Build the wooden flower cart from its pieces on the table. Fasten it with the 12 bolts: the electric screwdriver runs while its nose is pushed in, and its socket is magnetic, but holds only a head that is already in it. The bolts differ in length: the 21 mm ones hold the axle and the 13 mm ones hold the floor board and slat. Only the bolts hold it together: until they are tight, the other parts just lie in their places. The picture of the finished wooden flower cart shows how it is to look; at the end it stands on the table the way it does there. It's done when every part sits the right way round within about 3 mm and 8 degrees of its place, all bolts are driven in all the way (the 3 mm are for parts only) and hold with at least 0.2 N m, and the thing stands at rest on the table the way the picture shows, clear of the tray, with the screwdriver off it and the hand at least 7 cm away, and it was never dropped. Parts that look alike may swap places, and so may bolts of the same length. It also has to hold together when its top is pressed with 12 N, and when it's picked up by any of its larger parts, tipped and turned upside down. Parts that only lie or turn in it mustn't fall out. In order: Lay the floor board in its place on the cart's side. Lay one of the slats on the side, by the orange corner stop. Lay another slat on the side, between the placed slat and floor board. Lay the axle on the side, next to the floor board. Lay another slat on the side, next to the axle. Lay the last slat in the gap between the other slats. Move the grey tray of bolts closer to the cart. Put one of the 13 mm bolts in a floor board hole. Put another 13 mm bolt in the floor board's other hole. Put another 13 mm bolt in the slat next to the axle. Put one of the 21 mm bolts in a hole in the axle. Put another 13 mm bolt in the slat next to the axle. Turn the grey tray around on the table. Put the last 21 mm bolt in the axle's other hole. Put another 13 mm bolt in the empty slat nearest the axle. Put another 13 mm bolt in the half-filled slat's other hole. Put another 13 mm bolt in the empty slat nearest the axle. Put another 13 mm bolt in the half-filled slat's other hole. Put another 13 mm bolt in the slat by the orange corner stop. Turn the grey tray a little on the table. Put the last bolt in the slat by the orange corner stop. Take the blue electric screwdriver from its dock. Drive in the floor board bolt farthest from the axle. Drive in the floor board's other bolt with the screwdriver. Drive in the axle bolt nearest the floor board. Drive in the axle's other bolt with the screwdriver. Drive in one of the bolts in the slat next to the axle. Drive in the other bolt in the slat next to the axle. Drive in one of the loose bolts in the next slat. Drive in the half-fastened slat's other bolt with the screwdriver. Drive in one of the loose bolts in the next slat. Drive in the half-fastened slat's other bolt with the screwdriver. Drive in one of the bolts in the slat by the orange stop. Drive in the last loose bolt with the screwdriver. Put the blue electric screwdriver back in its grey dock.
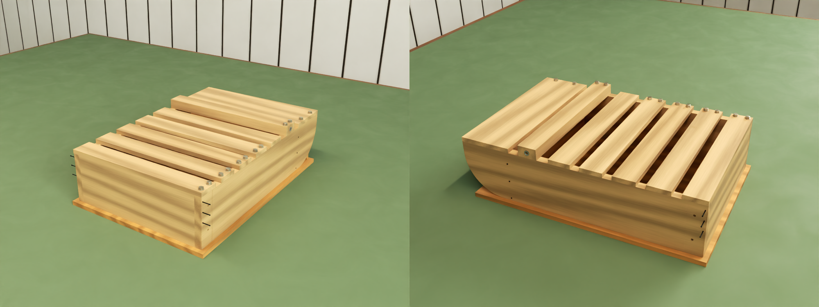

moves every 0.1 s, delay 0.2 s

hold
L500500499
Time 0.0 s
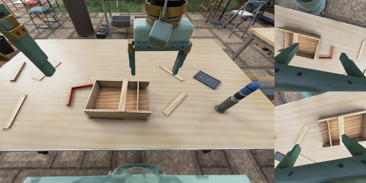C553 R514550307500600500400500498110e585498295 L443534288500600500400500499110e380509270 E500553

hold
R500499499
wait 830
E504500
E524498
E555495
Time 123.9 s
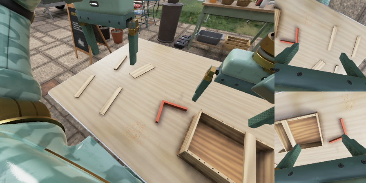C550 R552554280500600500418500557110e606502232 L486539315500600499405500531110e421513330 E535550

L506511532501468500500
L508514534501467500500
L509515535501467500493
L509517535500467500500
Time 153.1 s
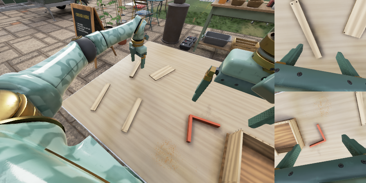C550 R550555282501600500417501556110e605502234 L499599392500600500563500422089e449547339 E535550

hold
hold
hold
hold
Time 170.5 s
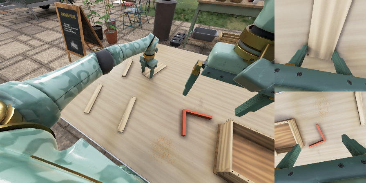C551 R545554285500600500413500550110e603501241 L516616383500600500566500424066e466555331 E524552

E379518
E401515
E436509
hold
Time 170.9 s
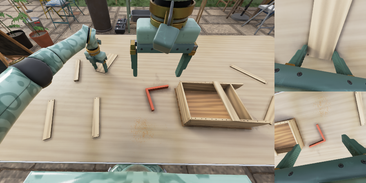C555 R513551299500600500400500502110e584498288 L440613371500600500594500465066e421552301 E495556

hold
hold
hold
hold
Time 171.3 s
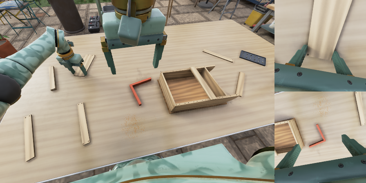C557 R495552304500600500402500479110e567499310 L409614357500600500599500488066e406553285 E488557

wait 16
R501500500500502501500
R502500501499505502500 L500497500
R503500502499510503500 L500493500
R505501504498516505500 L500489500
R507501505497522508500 L501486498
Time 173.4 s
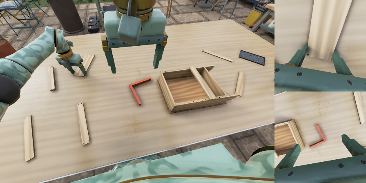C557 R496552304498600500401498486110e569501310 L408613357500600500599500488066e405552285 E488557

R509501506495526509500 L503483498500499499500
R510502506493529510500 L508481497501498497500
R510503507492530510500 L515481495501495495500
R511502508492529509500 L521481493501493492500
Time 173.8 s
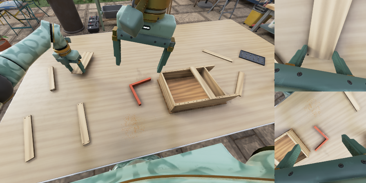C557 R499553307484599496404485524110e580508311 L410606357501600501599499489066e402549284 E488557

R511502508491529509500 L526481492501492490500
R510501507489529509500 L529482490501491489500
R509501507487528508500 L530481489500490488500
R509501508486527508500 L530480489500490487500
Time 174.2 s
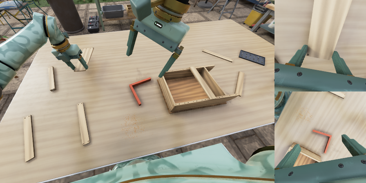C557 R503554311468594493427480565110e592516309 L420599353514599503599486501066e397550280 E488557

R509501509486527508500 L530480489500490487500
R510501508485527508500 L531480490499490487500
R510500508483526508500 L531478490499491487500
R510500508482525508500 L531479489498491487500
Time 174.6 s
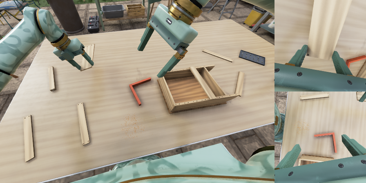C557 R507555315453588489461490592110e602524305 L433590349531595507593468516066e394553278 E488557

R510500508481525507500 L531480489498491487500
R510501507480524507492 L531481489498491487500
R510501508479523507500e517509485 L531479489498491487500
R510501508479522507491 L530478490497492487500
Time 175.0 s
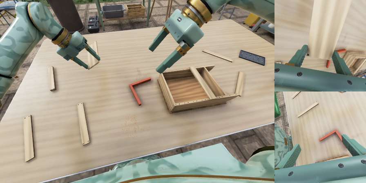C557 R512555318439578486498516599102e610531299 L447582344547588510583452529066e394558276 E488557

R509500508478521506500 L530478489497492487500
R509500507476521506497 L530479488496492487500
R509500506476520506500 L529480489496492487500
R510500506475518506500 L529480489496493487500
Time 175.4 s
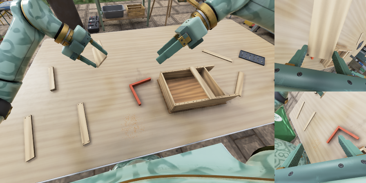C557 R515555322427566483525549583090e616535293 L459573340562578513568439542066e396563276 E488557

R511499507474517506500 L529479488496493487500e515519501
R511500508474517506500 L529479488495494487500
R511501508473516505500 L529479489495494486500
R511501508472514505500 L530479489495494486500
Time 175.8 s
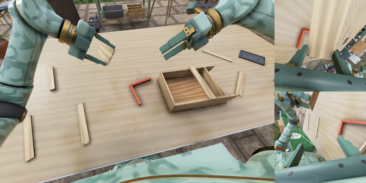C557 R520555325417552481538578550090e620538288 L472564335574566515550431553066e402571276 E488557

R512500509471513505500 L531479488494494487500
R512500509471512505500 L531479489494495487500
R512499507471511505500 L530479489494495486500
R511499507471510505500 L529479490494495486500
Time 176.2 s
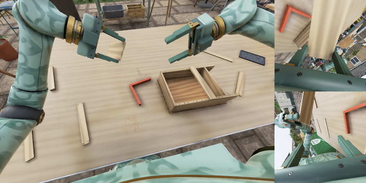C557 R525556329410537479537593504090e622540285 L485555330584551517531429563066e412577277 E488557

R511499507470508505500 L529479491494496486500e531514500
R512499508469507505500 L529479491494497486500
R512499509469506505500e500501500 L529478490493496487500
R511499508470505505500 L529478489493497487500
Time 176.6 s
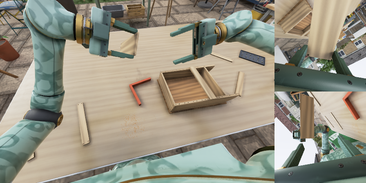C557 R530556333405521478528586458090e623542284 L498546327592534519512431571066e424583277 E488557

R509499508471503504500 L528478489493497486500
R504500506474502504500 L528479489493498486500
R495500503480502503500 L528479489493498486500e525506495
R487499499486501502500 L526479489493499487500e516503496
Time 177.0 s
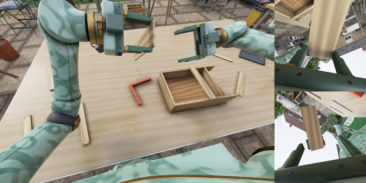C557 R534555336403505478520561424090e622543285 L510537322596518520495438579066e438587275 E488557

R482499497493500501500 L522482490494499488500e513502497
R482499496497500500500 L518485492496500491500e511502497
R486499497 L514489494497500494500e507500499
R491498498 L509492496498500496500
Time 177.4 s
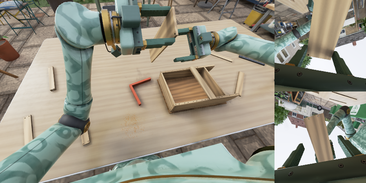C557 R527555336402500478519550416090e620545287 L520529318598503520485448584066e444588274 E488557

R495499498
L501499499
hold
hold
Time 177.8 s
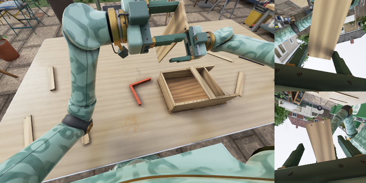C557 R525555335402500478519550416090e619545288 L523527317598500520483450585066e446588274 E488557

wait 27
R498500499
R495501498
R492502497
R491501496
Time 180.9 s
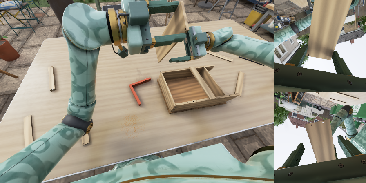C557 R524556335402500478519550416090e619545288 L523527317598500520483450585066e446588274 E488557

R490500496499501500500
R491500497
R494500498
R496500498
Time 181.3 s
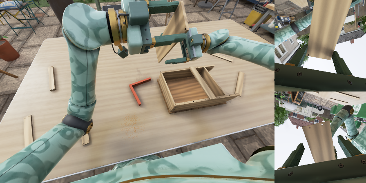C557 R520556334402500479518549415090e619546289 L523527317598500520483450585066e446588274 E488557

hold
hold
R500499499500500500460
R500499499500500500460
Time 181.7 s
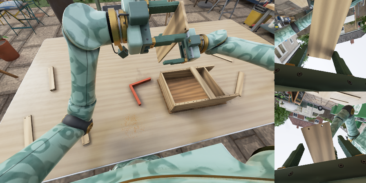C557 R519556333402500479518549415090e618546289 L523527317598500520483450585066e446588274 E488557

R500499499500500500460
R500499499501500500490
R500499499501500500490
R500500499500499500490
R500500499
hold
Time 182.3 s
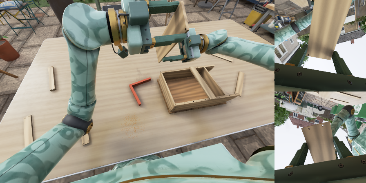C557 R519556333402500479518549415067e618546289 L523527317598500519483450585066e446588274 E488557

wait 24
L500499499501500500523
hold
hold
hold
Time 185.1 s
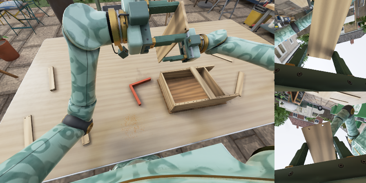C557 R519556333402500479519549415067e618546289 L523527317598500520483450585083e446588274 E488557

L499500499
R502499500 L495500499
R505499501 L490499498
R510500504497501497500 L481499494
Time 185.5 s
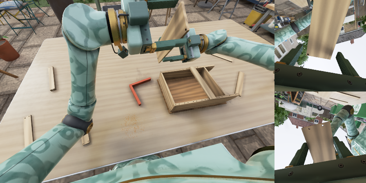C557 R519556333402500479519549415067e618546289 L522527317598500520483449585089e445588274 E488557

R515501507494501493500 L472499490500500501500
R519501510489502487500 L463500489500500503500
R522502512485502483500 L457501489501500506500
R525503513482504480500 L454504488502501510500
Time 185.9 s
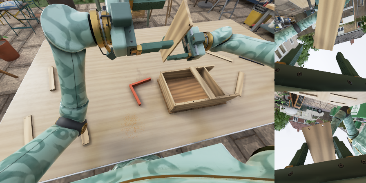C557 R525557336402509480522539411067e620543288 L510527314598502520483449585089e437589273 E488557

R526505513481505478500 L453507487503501514500
R527507511480507477500 L450511486503502517500
R528509508481508477500 L448514487504502519500
R529509505481510477500 L448515487504503519500
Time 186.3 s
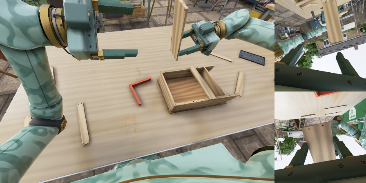C557 R537559342408533482521505402067e620538287 L490531309596520520494444583089e416584273 E488557

R530509503482512477500 L449515486503503519500
R531510500483513477500 L449517486503503519500e453478482
R532511498484515477500 L450520486503504520494
R533512496485516478500 L451523486502505519500
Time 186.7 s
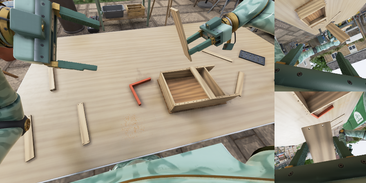C557 R550564344420558484500475403067e622534285 L468538304588544519513441579089e394575266 E488557

R533513494486517478500 L451524484502505519483
R534513491487518478500 L450524484502505519500
R535512489489519478500 L449524485501505518486e468478462
R535513486490521479500 L450526486501505518500
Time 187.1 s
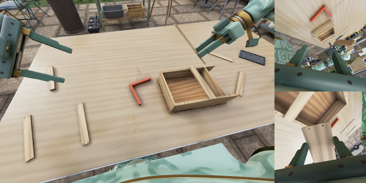C557 R565569342439579489465461415067e625532281 L447548297574566515534444576066e377566252 E488557

R534515484491522479500 L451527486501505518500
R534515482493522479500 L452528486500506518500
R535515480495522480500 L453529487500506517500
R537516476496523480500 L455530487500505517500
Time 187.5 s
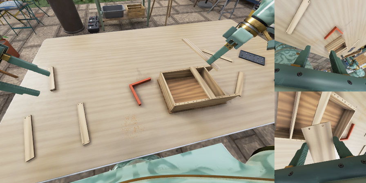C557 R580575336464593494428468438067e629532273 L426560292556582511553454571052e366557235 E488557

R537516473497523481500 L456530486500505517503
R534517473499521483500 L456530487499506516500
R529518474500518485500 L456531489499506516500
R521518480500513489500e505509479 L456532489499506516496
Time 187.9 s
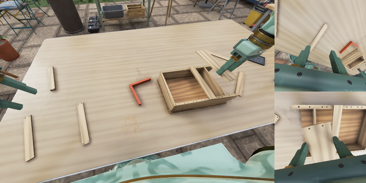C557 R595582325489599499406489468067e633535261 L407573286536593507568469566055e362548220 E488557

R514517486500509493500 L457532488498506515500
R507516492 L458532489498506514500
R503514497 L460532491499505514500
R501510499500500500500 L465531492499504512500
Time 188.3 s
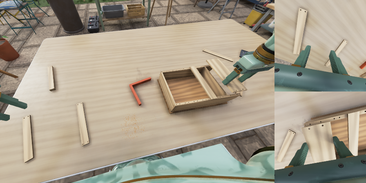C557 R602589319500600500402500482067e634537254 L388586281516599502579486560051e361540210 E488557

R500507500 L471530494499504510500
L481526496499503507500
L492521498
L497516499500500502500
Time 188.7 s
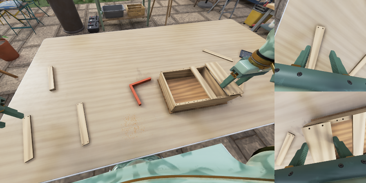C557 R602592319500600500402500482067e634537254 L376599279501600500583499555051e361538208 E488557

L499510499
L500505500
hold
hold
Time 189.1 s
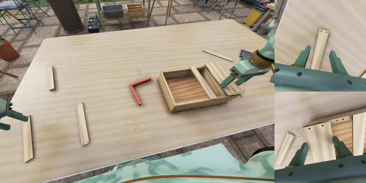C557 R602592319500600500402500482067e634537254 L375604278500600500583500555051e361539208 E488557

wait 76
R501500500
R501502500
R501503500
R501504499500500501500
